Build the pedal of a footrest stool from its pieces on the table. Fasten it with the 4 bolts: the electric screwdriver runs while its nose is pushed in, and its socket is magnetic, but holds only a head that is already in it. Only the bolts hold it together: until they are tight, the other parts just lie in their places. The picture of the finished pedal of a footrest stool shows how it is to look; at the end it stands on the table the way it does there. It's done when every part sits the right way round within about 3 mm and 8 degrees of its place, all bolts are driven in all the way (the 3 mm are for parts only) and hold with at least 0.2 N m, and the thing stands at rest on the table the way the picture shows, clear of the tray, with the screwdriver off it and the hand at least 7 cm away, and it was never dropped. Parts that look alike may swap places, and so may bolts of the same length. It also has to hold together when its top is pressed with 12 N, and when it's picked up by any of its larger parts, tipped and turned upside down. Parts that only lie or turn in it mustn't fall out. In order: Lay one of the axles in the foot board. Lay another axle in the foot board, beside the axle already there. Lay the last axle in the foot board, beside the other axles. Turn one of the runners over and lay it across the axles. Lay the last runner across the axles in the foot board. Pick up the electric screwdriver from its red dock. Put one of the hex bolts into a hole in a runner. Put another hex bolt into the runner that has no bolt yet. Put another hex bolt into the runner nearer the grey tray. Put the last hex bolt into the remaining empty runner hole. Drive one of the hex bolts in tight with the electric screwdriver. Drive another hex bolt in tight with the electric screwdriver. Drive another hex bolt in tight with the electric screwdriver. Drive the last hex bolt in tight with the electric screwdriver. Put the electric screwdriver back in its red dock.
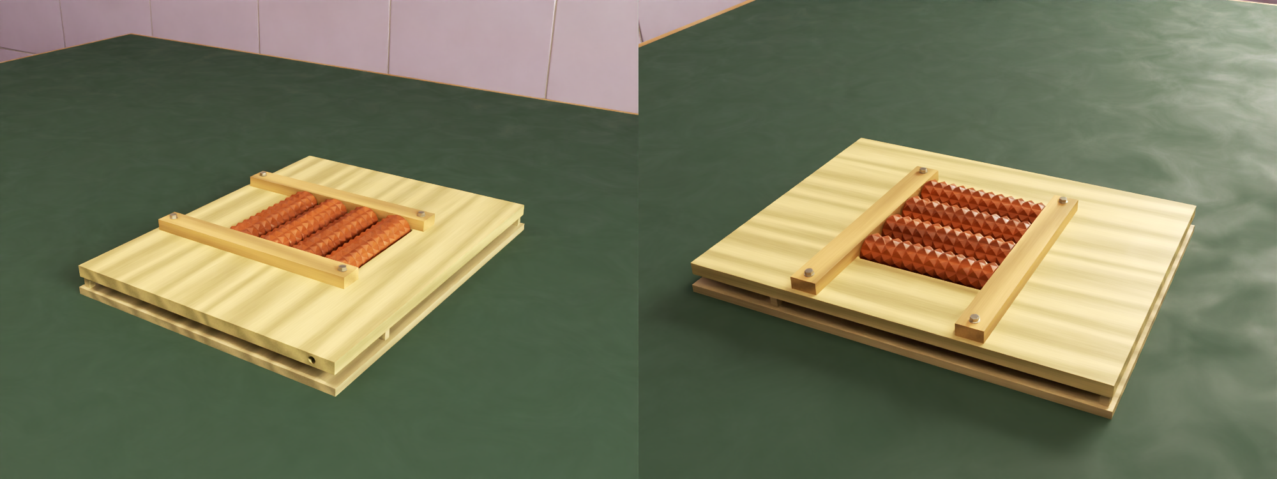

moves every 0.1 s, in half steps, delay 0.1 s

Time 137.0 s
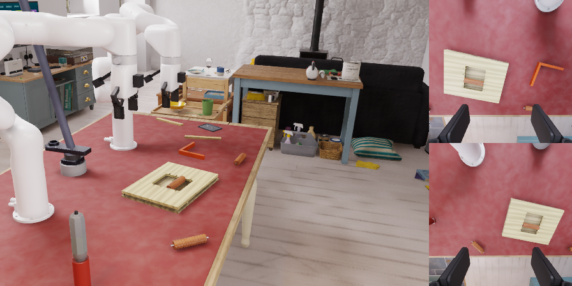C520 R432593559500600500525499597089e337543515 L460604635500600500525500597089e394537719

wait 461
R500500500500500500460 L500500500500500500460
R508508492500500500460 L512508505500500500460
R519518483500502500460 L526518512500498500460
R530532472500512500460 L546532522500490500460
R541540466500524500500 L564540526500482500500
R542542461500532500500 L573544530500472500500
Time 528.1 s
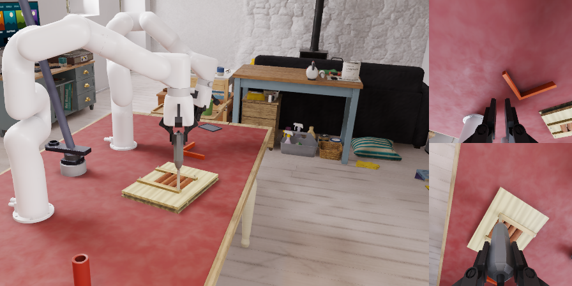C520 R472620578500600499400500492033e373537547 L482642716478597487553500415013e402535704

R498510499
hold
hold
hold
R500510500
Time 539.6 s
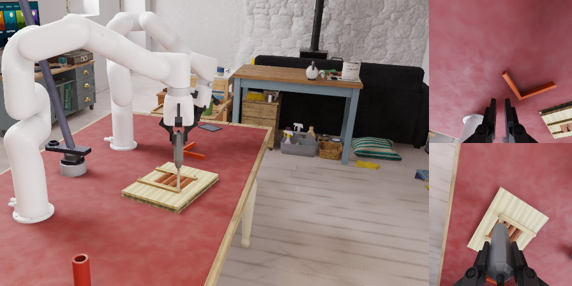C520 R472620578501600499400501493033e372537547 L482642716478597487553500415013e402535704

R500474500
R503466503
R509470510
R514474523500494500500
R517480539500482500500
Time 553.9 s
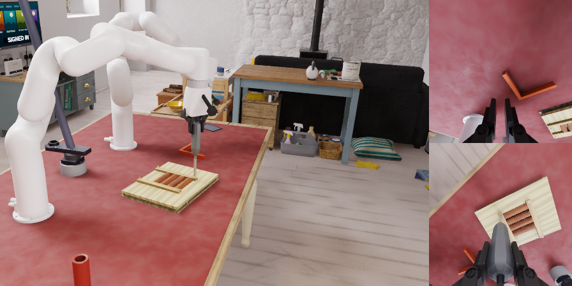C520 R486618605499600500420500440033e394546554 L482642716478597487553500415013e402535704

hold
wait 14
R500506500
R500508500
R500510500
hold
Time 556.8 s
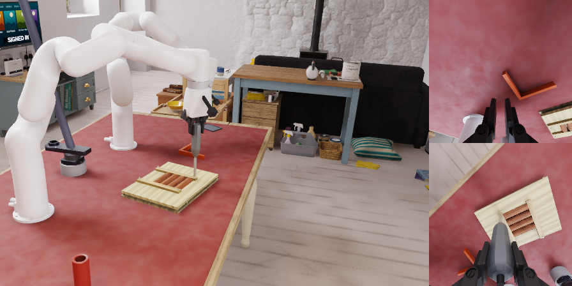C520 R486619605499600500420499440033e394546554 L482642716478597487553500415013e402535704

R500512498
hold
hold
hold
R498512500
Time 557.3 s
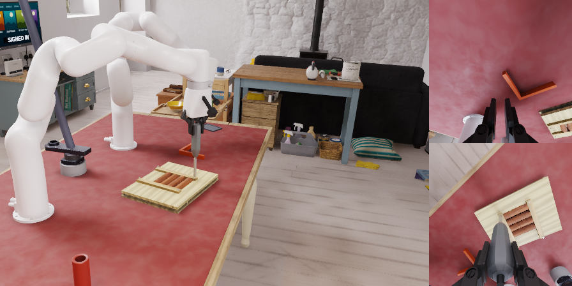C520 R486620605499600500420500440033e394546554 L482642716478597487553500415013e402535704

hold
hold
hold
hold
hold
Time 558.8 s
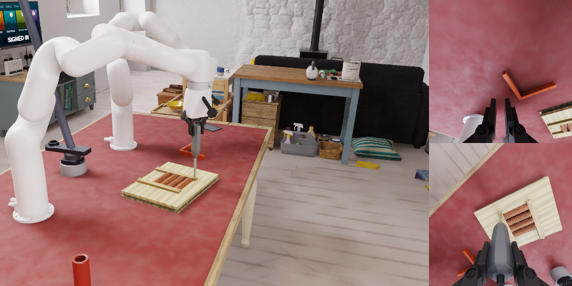C520 R486620605499600500420500440033e394546554 L482642716478597487553500415013e402535704

hold
hold
R500512500
hold
hold
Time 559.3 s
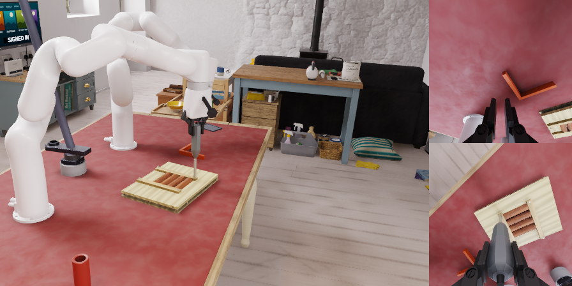C520 R487620605499600500420499440033e394546554 L482642716478597487553500415013e402535704

hold
R498512499
hold
hold
R500512500
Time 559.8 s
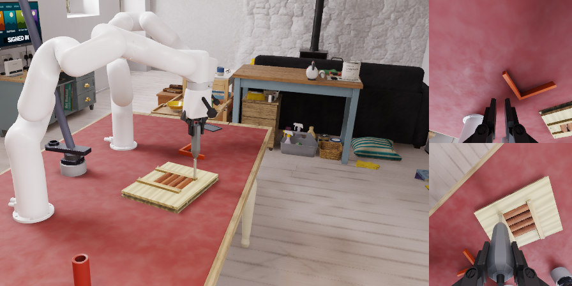C520 R486620605499600500420500440033e394546554 L482642716478597487553500415013e402535704

hold
hold
hold
hold
hold
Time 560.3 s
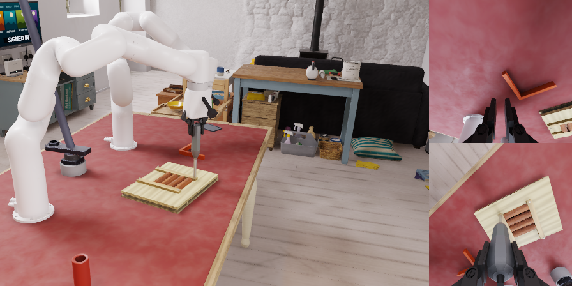C520 R486621605499600500420499440033e394546554 L482642716478597487553500415013e402535704

R500512498
hold
hold
hold
R498512500
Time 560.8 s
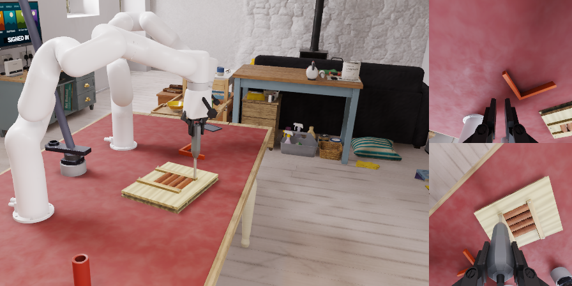C520 R487621605499600500420500440033e394546554 L482642716478597487553500415013e402535704

hold
hold
R500512498
hold
R500512498500502500500
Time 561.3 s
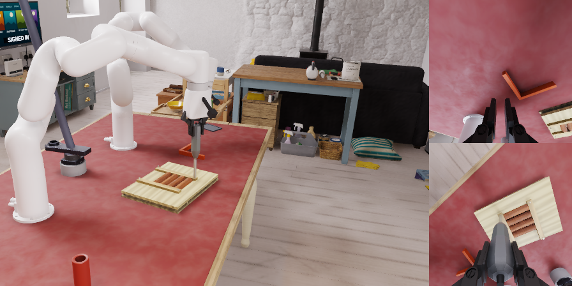C520 R486621605499600500421500439033e394546554 L482642716478597487553500415013e402535704

hold
hold
R500514498
hold
hold
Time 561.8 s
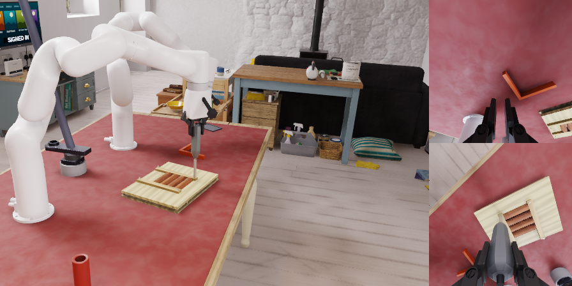C520 R487621605499600500420500440033e394546554 L482642716478597487553500415013e402535704

hold
hold
Re487496522
hold
hold
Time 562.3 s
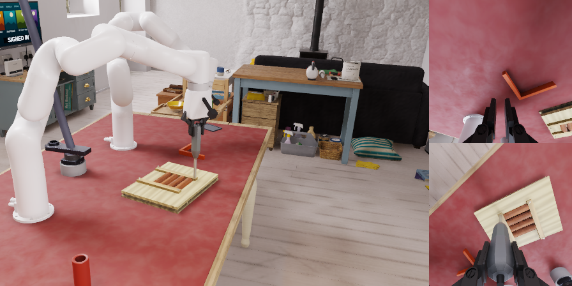C520 R487621605499600501420500440033e393546557 L482642716478597487553500415013e402535704

hold
hold
hold
hold
hold
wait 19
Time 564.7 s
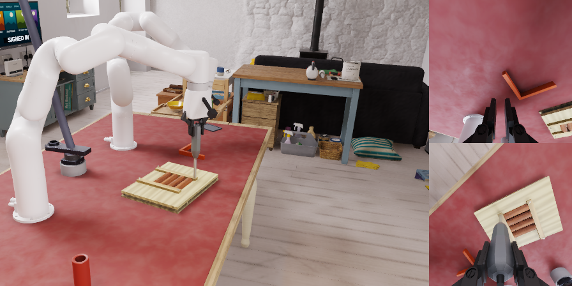C520 R486621605499600500420500440033e393546557 L482642716478597487553500415013e402535704

hold
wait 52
R500504498
R500496498
R500490498
R500488498
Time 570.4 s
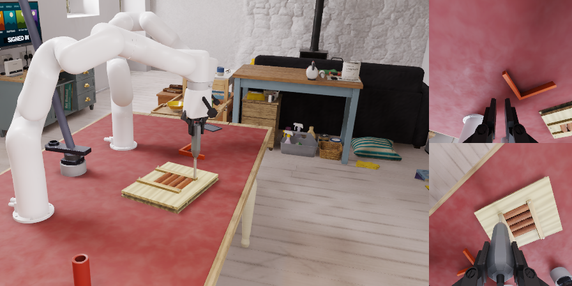C520 R486620605499600500420500440033e392546557 L482642716478597487553500415013e402535704

R500480500
R500470500
R489466507
R475476514500498500500
R449478528500486500500
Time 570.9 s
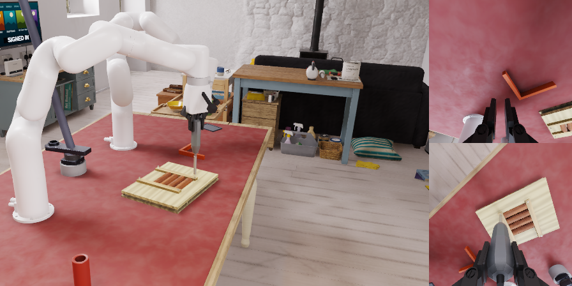C520 R485615606499600500420499440033e390545557 L482642716478597487553500415013e402535704

R429480537500476500500
R409486548500468500500
R403492550500464498500
R401496550500460500500
R404496547500462500500
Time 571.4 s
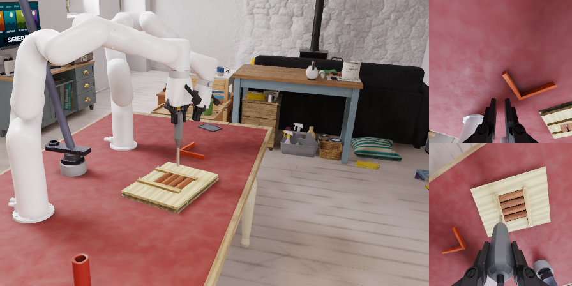C520 R467612615500600500435500424033e379540555 L482642716478597487553500415013e402535704

R417504540500472500500
R436510534500484500500
R461516519
R481514508500498502500
R495508503
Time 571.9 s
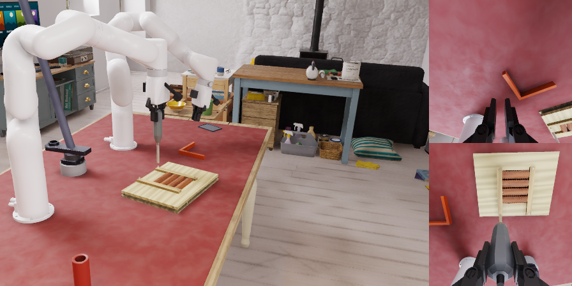C520 R447615625500600500453500412033e370537554 L482642716478597487553500415013e402535704

hold
hold
hold
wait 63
R502498500
R506500499
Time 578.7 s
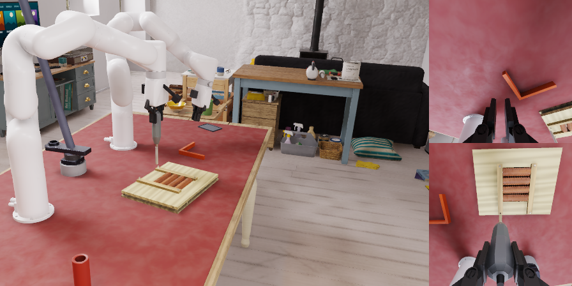C520 R447616625500600500453500412033e370537554 L482642716478597487553500415013e402535704

R508502498
R507502496
R508502498
R506504499
R502504500
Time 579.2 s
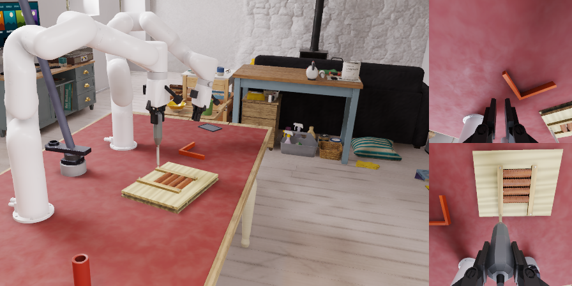C520 R449617625500600500453500412033e371537554 L482642716478597487553500415013e402535704

R498502500
R498502500
R500502500
R500504500
hold
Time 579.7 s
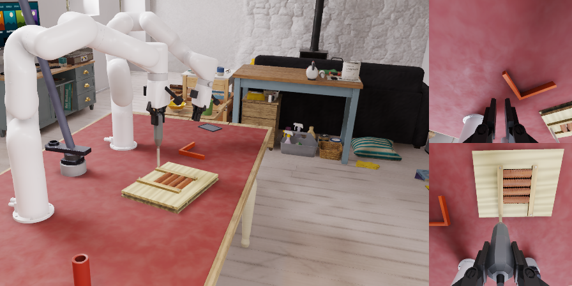C520 R449618625499600500453500412033e371537554 L482642716478597487553500415013e402535704

hold
hold
hold
hold
hold
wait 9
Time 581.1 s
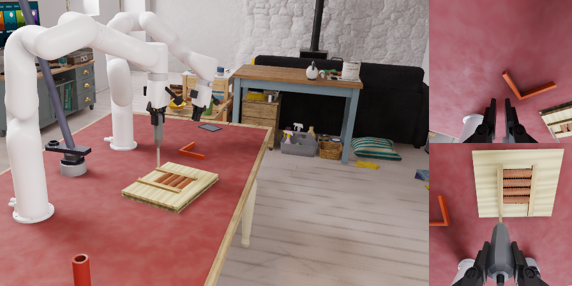C520 R449618625499600500453500412033e371537554 L482642716478597487553500415013e402535704

hold
hold
hold
hold
hold
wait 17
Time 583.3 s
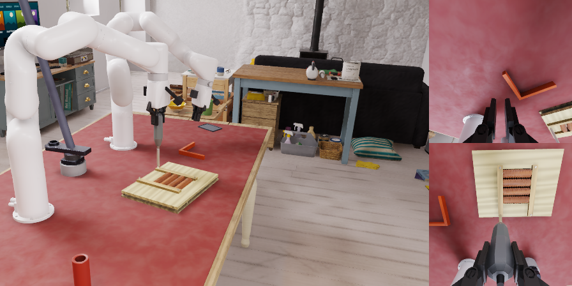C520 R449618625499600500453500412033e371537554 L482642716478597487553500415013e402535704

hold
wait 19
R500502500500502498500
R498502499500512498500
R497502497500522498500
R499502496500528500500
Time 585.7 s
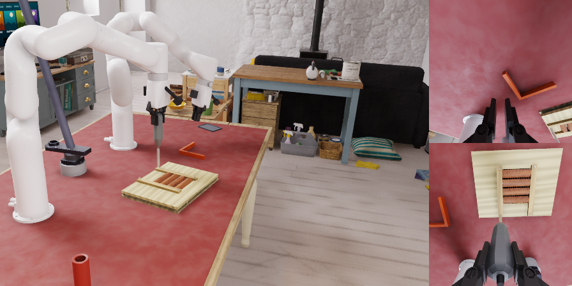C520 R448618625500600500448500414033e370537554 L482642716478597487553500415013e402535704

R503502497500530500500
R504502499500530500500
R504500501500528498500
R503500503500528498500
R501500506500528498500
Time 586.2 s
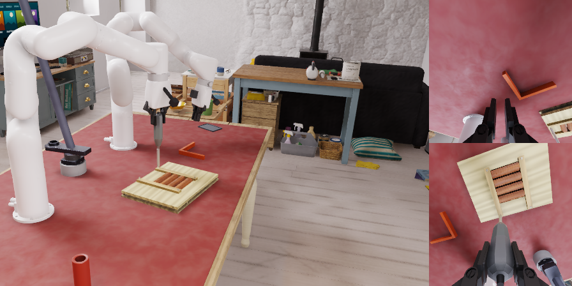C520 R449618624500600501428500431033e371537554 L482642716478597487553500415013e402535704

R497500505500528500500
R495500503500526500500
R494500501500516500500
R496500499
R499500496
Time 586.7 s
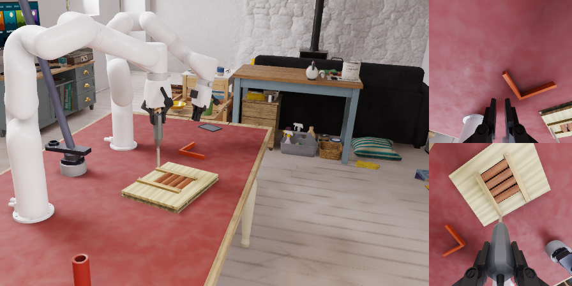C520 R448618625501600500415500447033e370537554 L482642716478597487553500415013e402535704

R501500494
R503500497
hold
R502498501
hold
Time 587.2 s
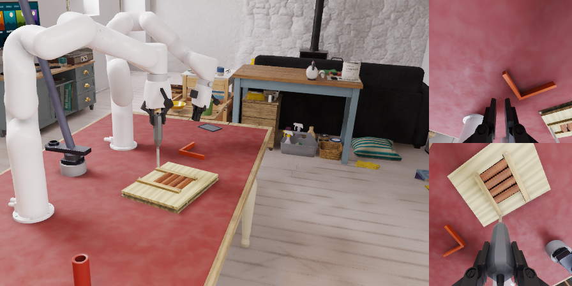C520 R448618624500600500415500447033e371537554 L482642716478597487553500415013e402535704

hold
hold
hold
hold
hold
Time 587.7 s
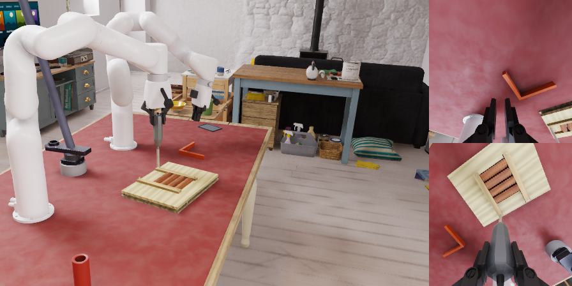C520 R449618624500600500415500447033e371537554 L482642716478597487553500415013e402535704

hold
hold
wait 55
R500502500
R500506500
R500510500
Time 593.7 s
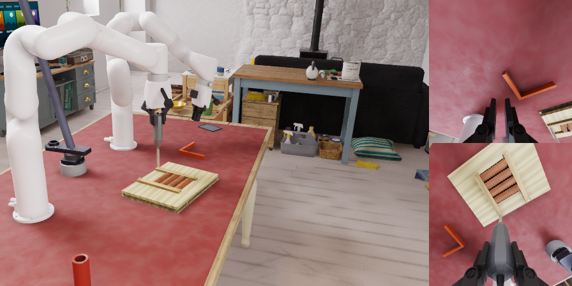C520 R449618625500600500415500447033e371537554 L482642716478597487553500415013e402535704

R500512500
R500512500
hold
R500510498
R500512498
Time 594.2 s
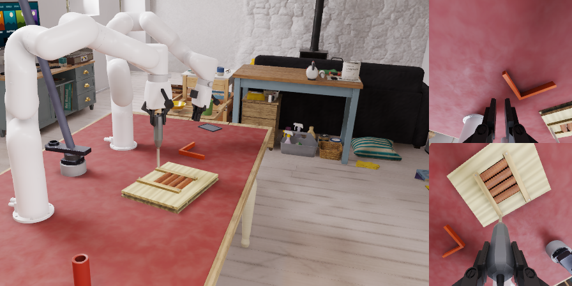C520 R449619625499600500416499447033e371537554 L482642716478597487553500415013e402535704

hold
hold
hold
hold
R500512498
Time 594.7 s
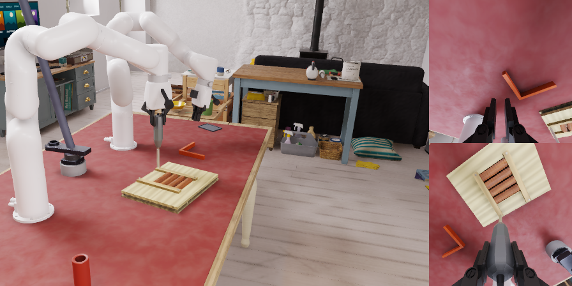C520 R449619625499600500416499446033e371537554 L482642716478597487553500415013e402535704

hold
hold
hold
R500512498
hold
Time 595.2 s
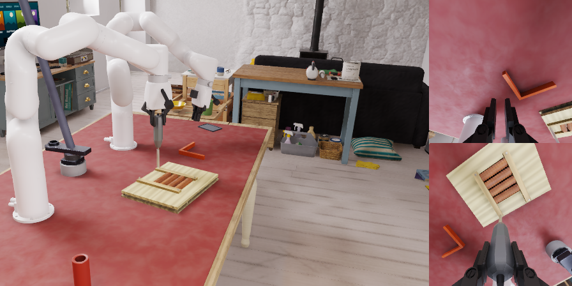C520 R449619625499600500416499446033e371537554 L482642716478597487553500415013e402535704

hold
hold
hold
hold
R500512498
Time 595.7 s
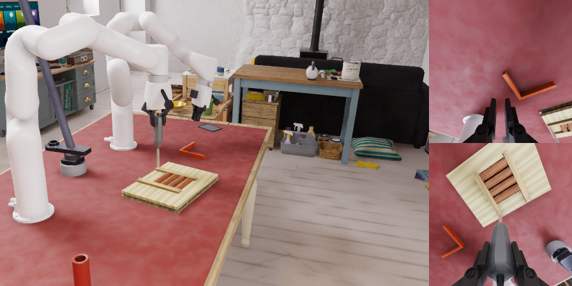C520 R449620625499600500416499446033e372537554 L482642716478597487553500415013e402535704

hold
hold
hold
hold
R500512498
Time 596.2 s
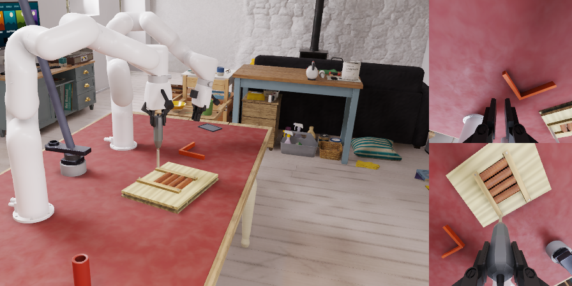C520 R449620625499600500416499446033e372537554 L482642716478597487553500415013e402535704

hold
hold
hold
R500512498
hold
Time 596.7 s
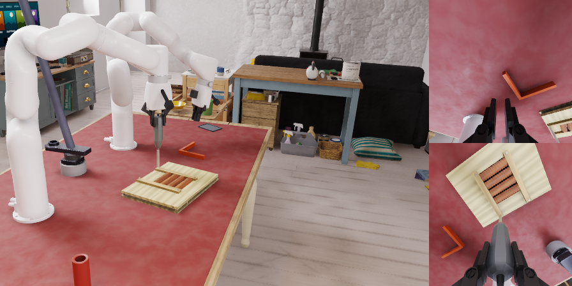C520 R449620625499600500416499446033e372537555 L482642716478597487553500415013e402535704

hold
hold
hold
R500512498
hold
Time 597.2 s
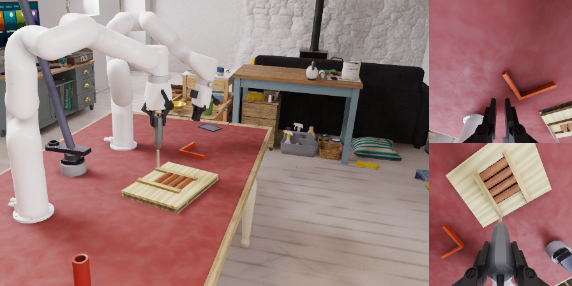C520 R449620625499600500416499446033e372537555 L482642716478597487553500415013e402535704

hold
hold
hold
R500512498
hold
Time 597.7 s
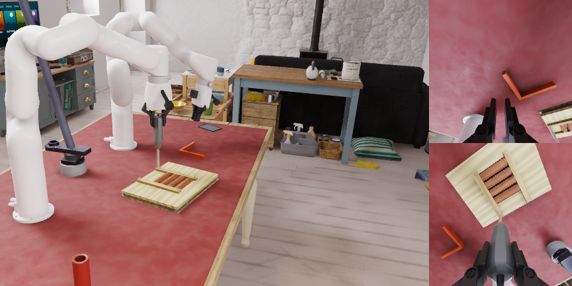C520 R449620625499600500416499446033e372537555 L482642716478597487553500415013e402535704

hold
hold
hold
R500512498
hold
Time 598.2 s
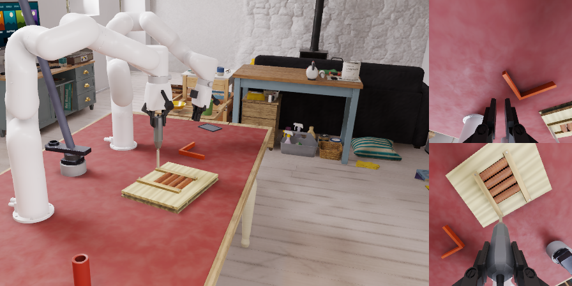C520 R449620625499600500416499446033e372537555 L482642716478597487553500415013e402535704

hold
hold
hold
hold
R500512498
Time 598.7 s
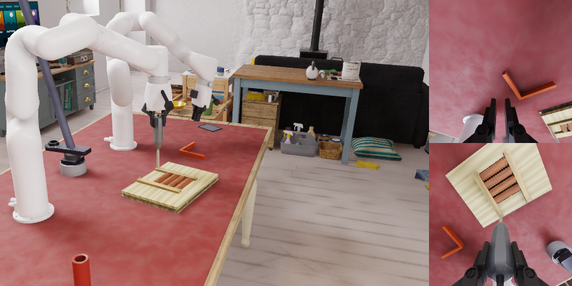C520 R449620625499600500416500446033e372537555 L482642716478597487553500415013e402535704

hold
hold
hold
hold
R500512498
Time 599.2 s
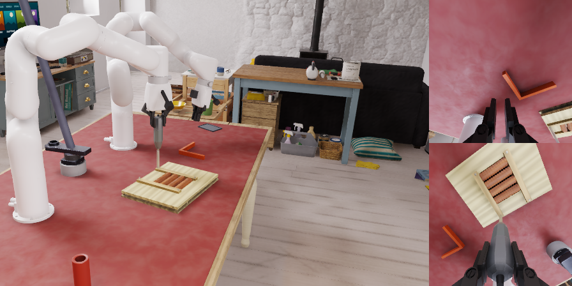C520 R449621625499600500416500446033e372537555 L482642716478597487553500415013e402535704

hold
hold
hold
R500512498
hold
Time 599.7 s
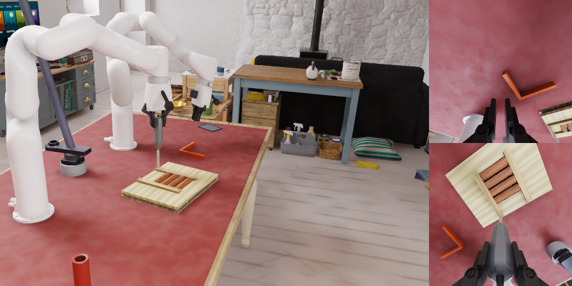C520 R449621625499600500416500446033e372537555 L482642716478597487553500415013e402535704

hold
hold
hold
hold
hold
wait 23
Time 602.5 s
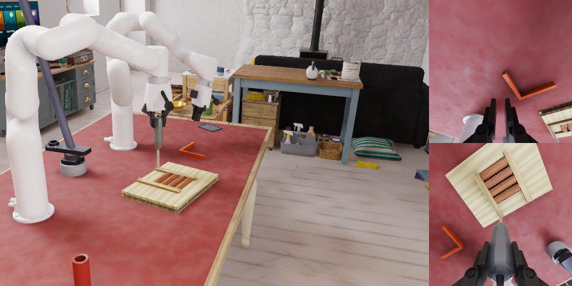C520 R449621625499600500416500446033e372538555 L482642716478597487553500415013e402535704

hold
hold
hold
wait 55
R500508498
R500498498
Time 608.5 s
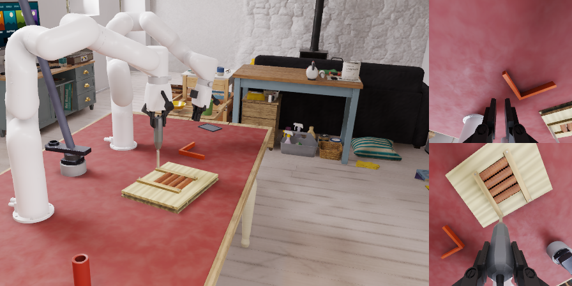C520 R449621625499600500416500446033e372537555 L482642716478597487553500415013e402535704

R500490498
R500490498
R500484498
R500472500
R499466494
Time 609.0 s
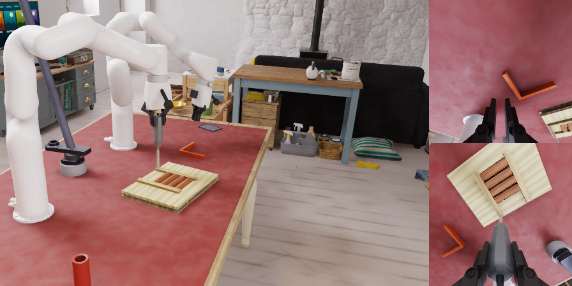C520 R449617624500600500415500447033e370537554 L482642716478597487553500415013e402535704

R490472486
R480476466500494500500
R466480442500486500500
R455486422501480498500
R451492413502478500500
